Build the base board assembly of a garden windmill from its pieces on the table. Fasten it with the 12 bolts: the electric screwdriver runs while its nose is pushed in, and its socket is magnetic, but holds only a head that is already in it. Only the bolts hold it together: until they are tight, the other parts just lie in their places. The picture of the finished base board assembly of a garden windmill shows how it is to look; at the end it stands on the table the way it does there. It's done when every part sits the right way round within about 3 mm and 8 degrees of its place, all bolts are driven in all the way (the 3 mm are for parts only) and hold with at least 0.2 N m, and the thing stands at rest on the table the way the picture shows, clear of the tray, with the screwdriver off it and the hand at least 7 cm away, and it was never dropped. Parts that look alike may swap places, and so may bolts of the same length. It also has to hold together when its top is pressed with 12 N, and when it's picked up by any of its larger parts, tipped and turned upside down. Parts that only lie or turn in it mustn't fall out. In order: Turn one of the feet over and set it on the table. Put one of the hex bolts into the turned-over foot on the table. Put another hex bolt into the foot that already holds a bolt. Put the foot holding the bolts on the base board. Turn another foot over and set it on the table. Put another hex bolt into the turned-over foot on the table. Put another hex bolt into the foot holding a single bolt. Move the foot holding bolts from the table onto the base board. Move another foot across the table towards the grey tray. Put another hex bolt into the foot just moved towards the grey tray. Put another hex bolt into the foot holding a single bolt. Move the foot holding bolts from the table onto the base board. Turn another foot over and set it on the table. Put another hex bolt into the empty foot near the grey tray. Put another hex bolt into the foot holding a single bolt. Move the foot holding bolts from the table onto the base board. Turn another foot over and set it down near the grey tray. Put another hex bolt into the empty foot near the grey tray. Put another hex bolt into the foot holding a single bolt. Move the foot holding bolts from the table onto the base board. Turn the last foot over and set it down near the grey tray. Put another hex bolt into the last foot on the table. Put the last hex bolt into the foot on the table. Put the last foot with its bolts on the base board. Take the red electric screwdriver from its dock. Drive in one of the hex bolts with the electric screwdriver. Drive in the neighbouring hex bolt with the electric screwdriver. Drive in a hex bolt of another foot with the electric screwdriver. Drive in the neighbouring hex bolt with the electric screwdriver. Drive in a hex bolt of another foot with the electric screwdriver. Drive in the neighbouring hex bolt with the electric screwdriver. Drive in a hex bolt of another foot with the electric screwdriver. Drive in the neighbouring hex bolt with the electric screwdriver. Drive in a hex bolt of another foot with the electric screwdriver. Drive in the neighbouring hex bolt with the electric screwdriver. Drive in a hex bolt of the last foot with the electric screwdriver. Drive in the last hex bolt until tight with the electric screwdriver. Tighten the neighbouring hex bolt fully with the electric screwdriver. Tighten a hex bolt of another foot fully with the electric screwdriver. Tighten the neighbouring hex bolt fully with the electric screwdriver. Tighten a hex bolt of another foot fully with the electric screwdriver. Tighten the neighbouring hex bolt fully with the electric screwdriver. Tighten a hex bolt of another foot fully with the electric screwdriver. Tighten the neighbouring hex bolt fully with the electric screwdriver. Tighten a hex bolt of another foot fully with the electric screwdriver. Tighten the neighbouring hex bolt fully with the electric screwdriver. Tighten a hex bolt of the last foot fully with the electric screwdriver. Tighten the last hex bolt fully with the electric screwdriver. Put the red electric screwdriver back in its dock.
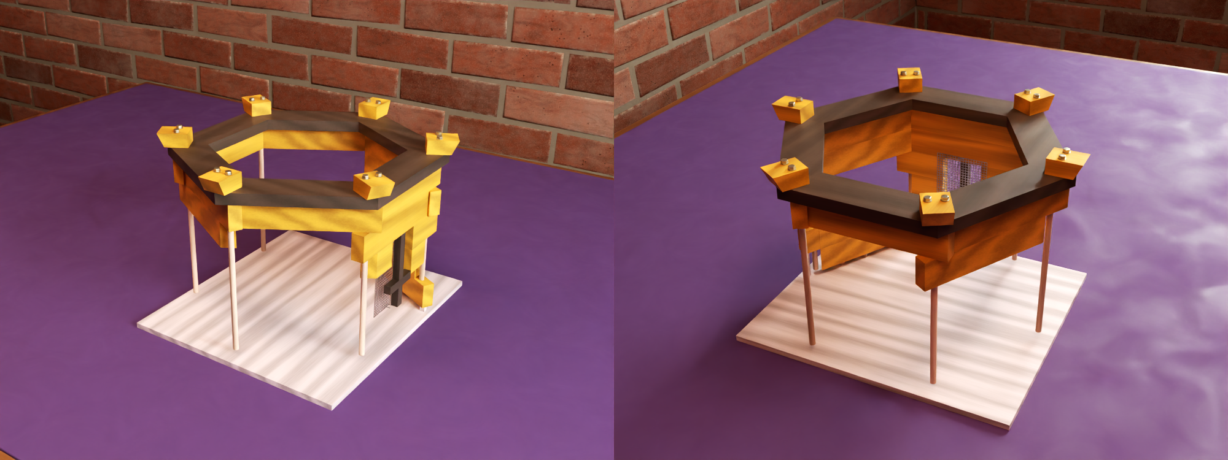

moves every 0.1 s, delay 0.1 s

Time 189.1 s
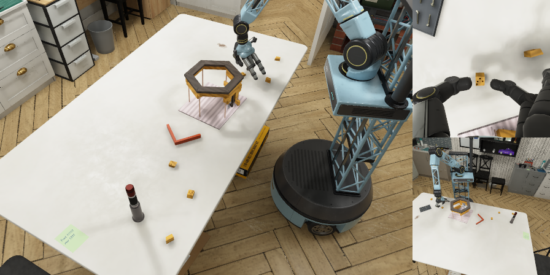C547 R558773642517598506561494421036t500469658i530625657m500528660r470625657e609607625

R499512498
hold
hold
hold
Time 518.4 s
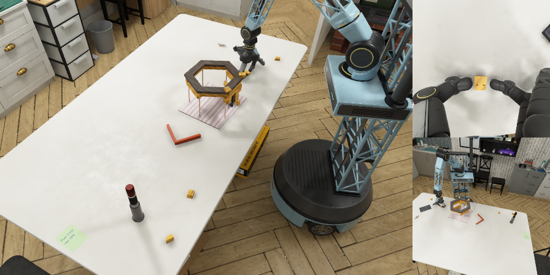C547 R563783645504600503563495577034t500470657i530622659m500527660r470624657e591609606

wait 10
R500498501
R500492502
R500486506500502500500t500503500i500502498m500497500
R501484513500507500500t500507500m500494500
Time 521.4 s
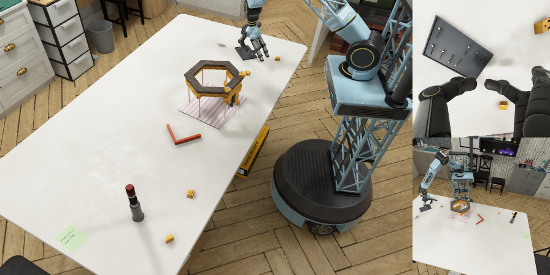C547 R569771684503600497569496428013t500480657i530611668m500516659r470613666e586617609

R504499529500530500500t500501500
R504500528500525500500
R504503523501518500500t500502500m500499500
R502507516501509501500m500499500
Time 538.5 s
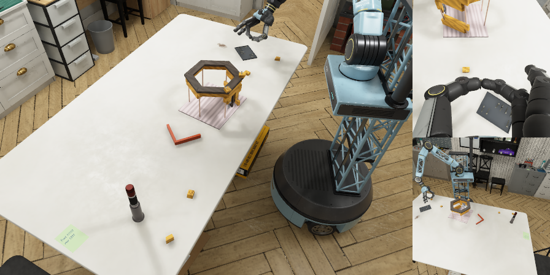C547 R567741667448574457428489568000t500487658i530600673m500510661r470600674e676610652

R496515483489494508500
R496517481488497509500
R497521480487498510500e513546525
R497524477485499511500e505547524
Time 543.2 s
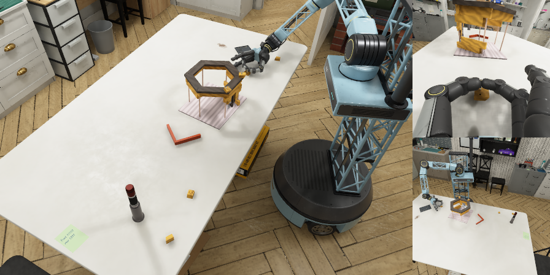C547 R562775643436523426423493564000t500487658i530600673m500510661r470600674e678670678

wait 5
R500501499
hold
hold
R500500500
hold
hold
hold
R500501499
hold
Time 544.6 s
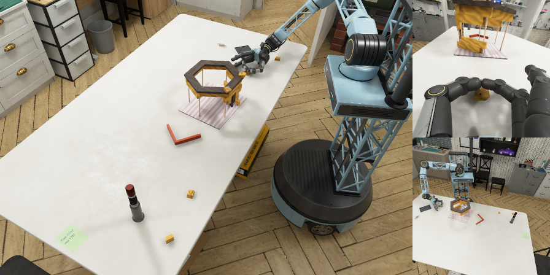C547 R562776643436523426423493564000t500487658i530600673m500510661r470600674e678670678

hold
R499500499
hold
hold
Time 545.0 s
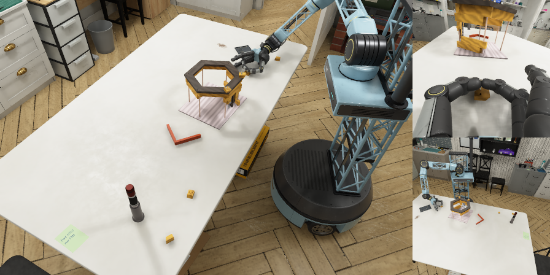C547 R562776642436523426423493564000t500487658i530600673m500510661r470600674e678670678

hold
R500501500
hold
R500500499
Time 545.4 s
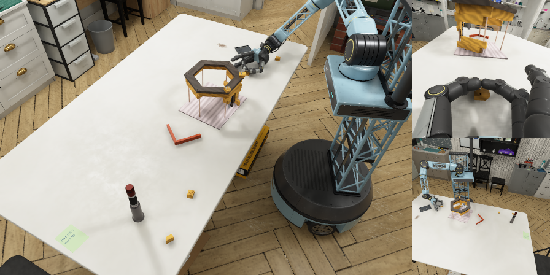C547 R562776642436523426423493564000t500487658i530600673m500510661r470600674e678671678

hold
R501499499
hold
R500500501
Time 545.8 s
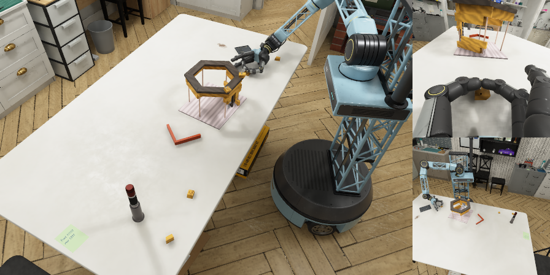C547 R562776642436523426423493564000t500487658i530600673m500510661r470600674e678670678

R499500501
R498500501
R499500500
R500500499
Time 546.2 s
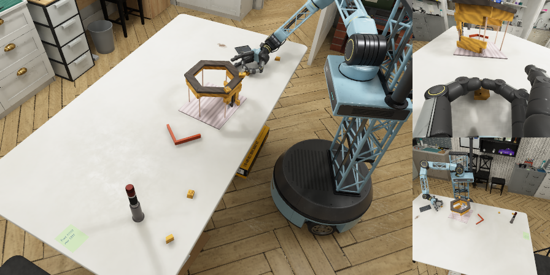C547 R562776642436523426423493564000t500487658i530600673m500510661r470600674e677670678

R501501499
hold
R500501500
R500501500
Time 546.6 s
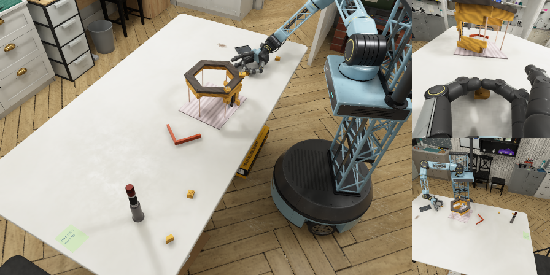C547 R562776642436523426423493564000t500487658i530600673m500510661r470600674e678671678

R500501500
hold
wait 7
Rt500502499m500497499
Rt500499500m500500501
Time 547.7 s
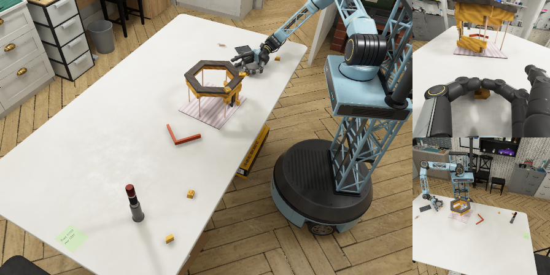C547 R562777642436523426423492564000t500487658i530600673m500510661r470600674e678671678

Rm500501500
hold
Rt500498500m500502499
Rt500498500m500503500
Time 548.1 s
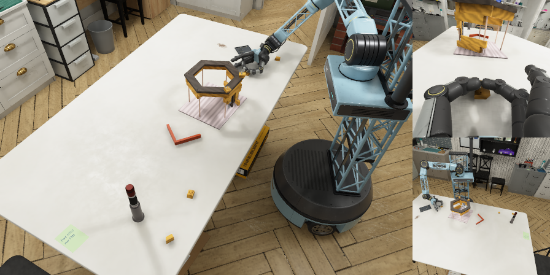C547 R562777642436523426423492564001t500487659i530600673m500510661r470600674e678671678

Rt500496500m500505500
hold
Rm500502500
hold
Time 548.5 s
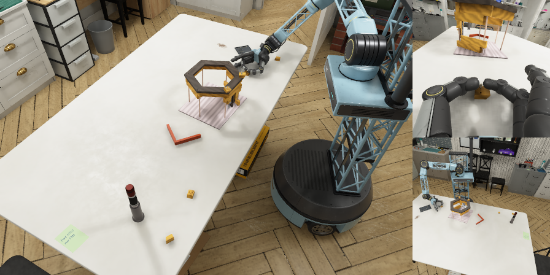C547 R562777642436523426423492564009t500483659i530600673m500515661r470600674e678671678

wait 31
R500499500
R500494502
R500488505
R501482515504503497500i500508496r500508495
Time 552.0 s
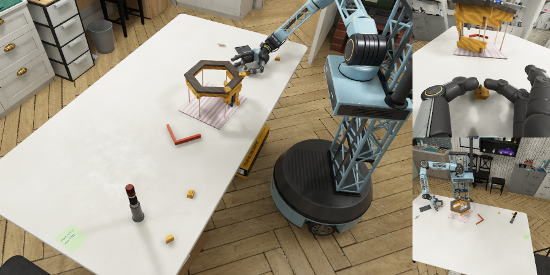C547 R562775643436523426423492564009t500483658i530600673m500515661r470600674e678670678

R502479525508506493500i500514492r500515491
R502479533513510488500i500516490r500516490e515451488
R501481537516513484500i500515490r500514490e521450485
R500482538517515481500i500512491r500511492e516448482
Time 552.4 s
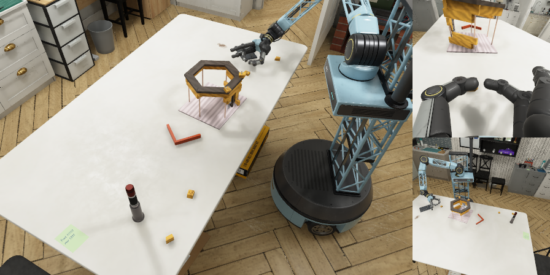C547 R563767656433544440431493572009t500483658i530616664m500515661r470616664e683650673

R499485535517515479500t500500499r500508494e501445479
R498487532516515479500i500504497e485442475
R499487530515515479500e469440471
R499488527513514480500r500501499
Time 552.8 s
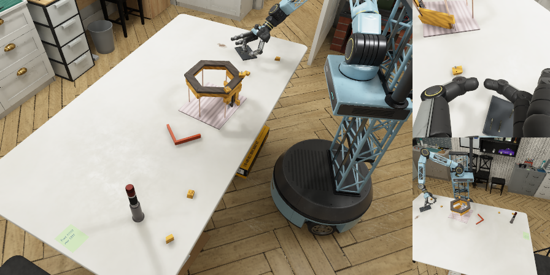C547 R563762670439570464445495583009t500483658i530624658m500515661r470624658e682634666

R498490524511512481500i500502498e445447465
R498493522509510482500
R498495521508509484500e447468469
R499496519507508485500
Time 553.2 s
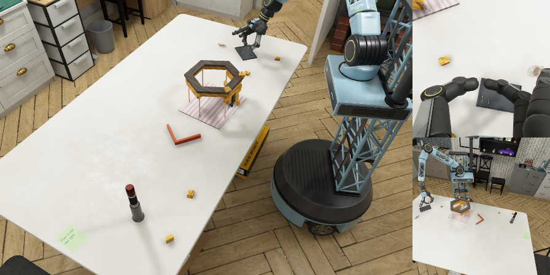C547 R563759680455588483458496591009t500483658i530623659m500515661r470623658e663613654

R500498518506508485500
R499500520506508485500
R499503520505507485500
R499508521505507485500e451504483
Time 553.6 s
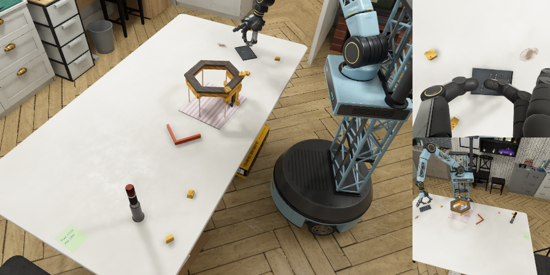C547 R563759689472596495469496595009t500483658i530623659m500515661r470623658e643605643

R499514521505508484500
R498522516505508484500
R497528510504507485500
R499527504503505490500
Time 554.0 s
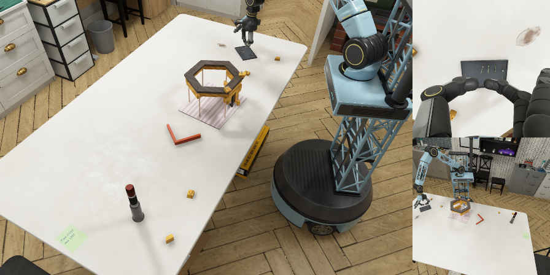C547 R563765697492600502479497598009t500483658i530623659m500515661r470623658e623609638

R500521501502502495500
R501512499
hold
R500501500500500499500
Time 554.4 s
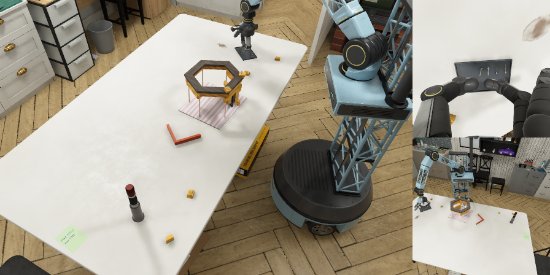C547 R563772697499600503482496598009t500483658i530623659m500515661r470623658e613616637

R501500500
hold
hold
hold
hold
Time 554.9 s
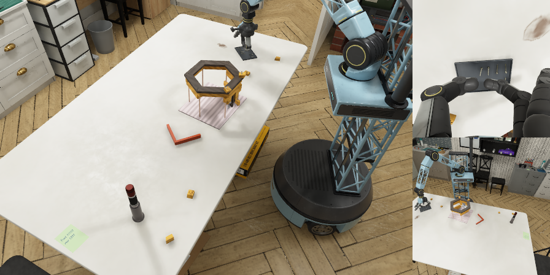C547 R563773697499600503482497598009t500483658i530623659m500515661r470623658e612616637

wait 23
R499501500
R497505499502500501500
R494511499503500501500
R493514499505500501500
R494515499505500501500
